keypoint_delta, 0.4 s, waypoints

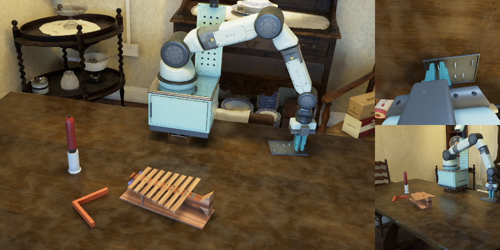R 490 1038 1592, 1 100 -1, -100 1 -4, 12. Camera 1072, 2 51 86, 100 -4 0

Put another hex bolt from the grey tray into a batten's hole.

R499495522530500495470501493
